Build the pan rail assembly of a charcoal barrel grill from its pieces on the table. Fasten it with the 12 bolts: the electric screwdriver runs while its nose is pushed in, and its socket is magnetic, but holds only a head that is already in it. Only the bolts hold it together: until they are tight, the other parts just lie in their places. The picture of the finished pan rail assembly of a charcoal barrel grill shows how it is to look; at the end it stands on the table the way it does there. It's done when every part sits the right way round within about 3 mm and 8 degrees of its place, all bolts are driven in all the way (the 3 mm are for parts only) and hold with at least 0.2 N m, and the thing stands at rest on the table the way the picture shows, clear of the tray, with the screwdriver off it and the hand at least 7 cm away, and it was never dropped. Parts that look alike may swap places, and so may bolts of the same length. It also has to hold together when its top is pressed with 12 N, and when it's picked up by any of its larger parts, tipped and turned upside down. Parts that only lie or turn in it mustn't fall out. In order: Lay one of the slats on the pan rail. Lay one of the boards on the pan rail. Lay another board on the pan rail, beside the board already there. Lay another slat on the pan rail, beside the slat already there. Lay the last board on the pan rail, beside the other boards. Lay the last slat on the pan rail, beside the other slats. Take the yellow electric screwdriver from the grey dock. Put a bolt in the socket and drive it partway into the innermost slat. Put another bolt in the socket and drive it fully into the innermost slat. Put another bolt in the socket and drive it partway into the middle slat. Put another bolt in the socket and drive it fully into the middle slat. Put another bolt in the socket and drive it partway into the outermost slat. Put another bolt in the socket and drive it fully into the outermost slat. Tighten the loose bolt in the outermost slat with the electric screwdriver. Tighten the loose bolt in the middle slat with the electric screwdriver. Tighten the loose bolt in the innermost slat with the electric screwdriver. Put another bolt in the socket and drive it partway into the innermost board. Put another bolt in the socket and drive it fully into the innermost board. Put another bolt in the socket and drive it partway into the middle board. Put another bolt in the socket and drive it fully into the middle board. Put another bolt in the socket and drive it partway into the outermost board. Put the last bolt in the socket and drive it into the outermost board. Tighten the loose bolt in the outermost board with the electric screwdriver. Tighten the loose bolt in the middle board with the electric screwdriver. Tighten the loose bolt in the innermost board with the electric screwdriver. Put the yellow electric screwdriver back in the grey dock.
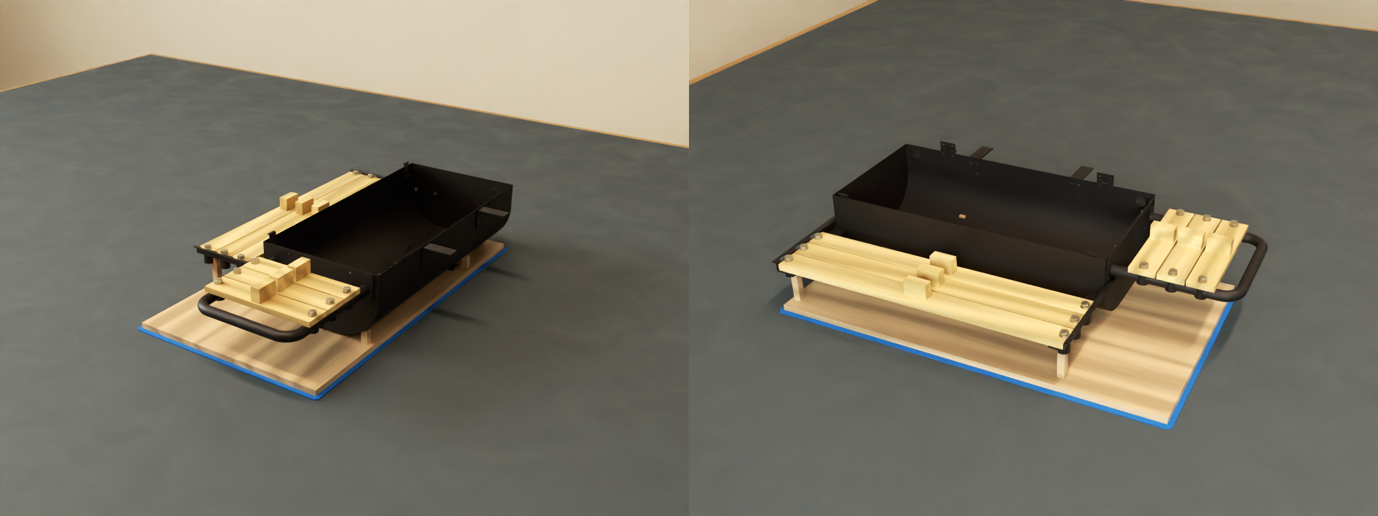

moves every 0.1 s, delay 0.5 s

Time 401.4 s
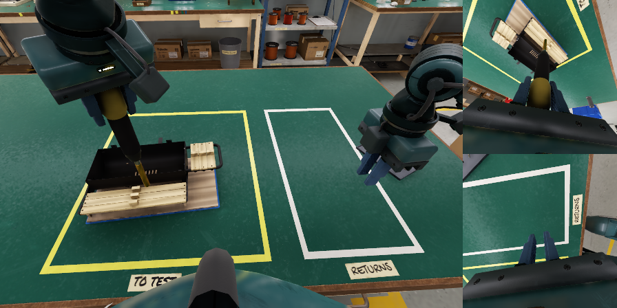C545 R571590323498600498515499401017e627534276 L459552320471591531426499433035e399505284

B500463500
B499465500
B499467500
B500469500
B500471500
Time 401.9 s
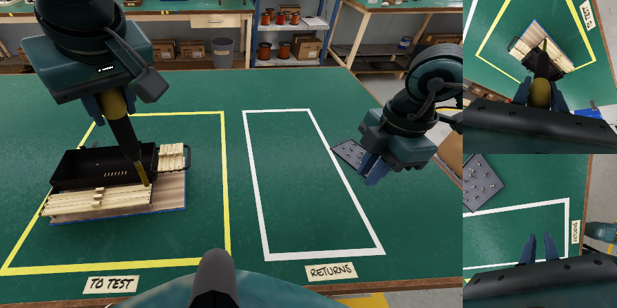C545 R571590323498600499515499401017e627534276 L458552320471591531426499433035e399505284

B500474500
B499477500
B500480500
B500483500
B500486500
